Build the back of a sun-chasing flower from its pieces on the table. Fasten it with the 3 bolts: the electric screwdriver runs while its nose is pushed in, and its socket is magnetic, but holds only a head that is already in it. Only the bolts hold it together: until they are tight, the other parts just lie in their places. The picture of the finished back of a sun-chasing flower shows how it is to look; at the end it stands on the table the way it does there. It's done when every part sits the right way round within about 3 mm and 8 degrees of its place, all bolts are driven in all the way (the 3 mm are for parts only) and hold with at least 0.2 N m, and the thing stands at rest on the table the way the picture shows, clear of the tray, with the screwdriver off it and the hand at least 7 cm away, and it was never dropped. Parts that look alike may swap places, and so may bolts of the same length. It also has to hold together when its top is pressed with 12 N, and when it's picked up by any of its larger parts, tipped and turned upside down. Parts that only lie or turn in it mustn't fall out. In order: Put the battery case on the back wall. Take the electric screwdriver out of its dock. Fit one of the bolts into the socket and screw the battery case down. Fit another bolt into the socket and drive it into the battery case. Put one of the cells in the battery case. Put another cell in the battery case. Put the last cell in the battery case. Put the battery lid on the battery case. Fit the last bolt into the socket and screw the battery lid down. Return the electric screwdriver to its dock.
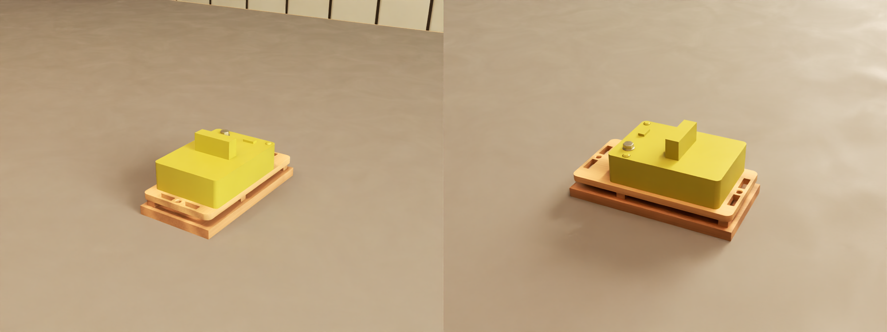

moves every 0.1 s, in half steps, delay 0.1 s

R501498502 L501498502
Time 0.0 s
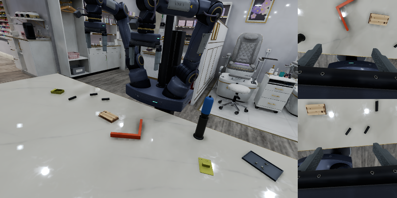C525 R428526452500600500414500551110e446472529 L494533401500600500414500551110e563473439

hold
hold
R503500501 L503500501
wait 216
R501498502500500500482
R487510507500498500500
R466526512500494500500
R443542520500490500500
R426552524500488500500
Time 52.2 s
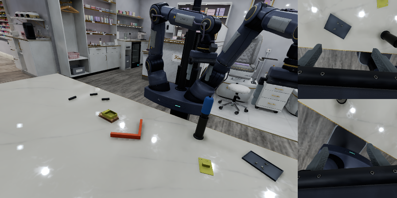C525 R557546414499600499401499488084e509475476 L608549355499600500414499551110e616474432

R421500426500478500500 L502498499
R432500420500474500500
R475502424500472500500 L501498502
R532502434498470501500
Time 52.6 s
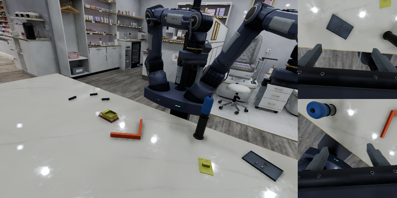C525 R543546398500600500404500471084e504480468 L609550354500600500414500551110e616475431

R581504453498474501500
R602504471498478501500
R590504483498484501500
R569502491498488501500
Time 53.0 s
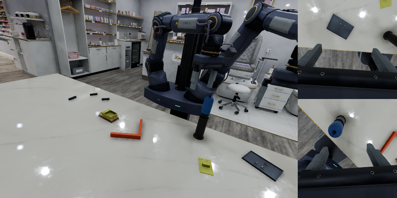C525 R558547389499600500411499455084e514488456 L609550354500600500414500551110e616475431

R540500494499492498500
hold
hold
hold
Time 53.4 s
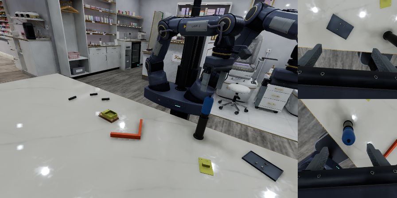C525 R565548387500600500413500451084e521492453 L609549354500600500414500551110e616475431

hold
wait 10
R501500502500500500482
R500514500
R500532494
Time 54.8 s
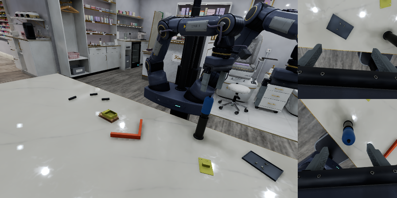C525 R565548387500600500413500451084e521492453 L609549354500600500414500551110e616475431

R499554492
R499570492
R499574496
R499570498
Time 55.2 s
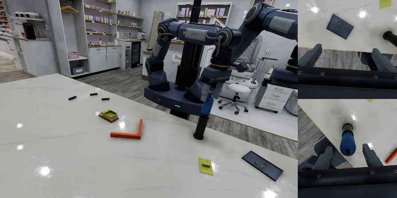C525 R565560385500600500413500451066e521495450 L609549354500600500414500551110e616475431

R501560502
R499548504
R498528505
R499510503
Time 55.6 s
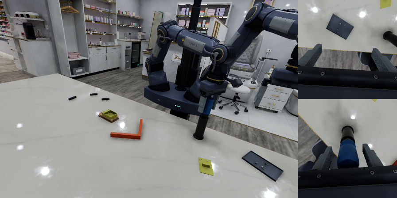C525 R566572385500600500413500451066e521497448 L609549354500600500414500551110e616475431

hold
R501498502498500501460
R499498503498500501460
R499498503500500500460
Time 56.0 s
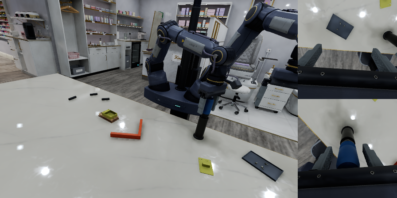C525 R566572385500600499413499451066e521497448 L609549354500600500414500551110e616475431

hold
R499498503500500500460
R499498504500500500461
hold
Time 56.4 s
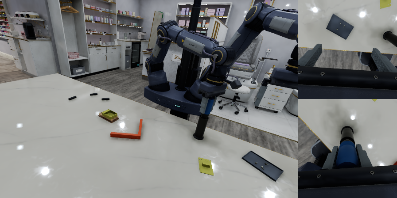C525 R565572385500600500413500451037e521497448 L609549354500600500414500551110e616475431

hold
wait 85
R501494504 L499500504500496500460
R499476504 L501508502500482500460
R499450504 L502518499500466500460
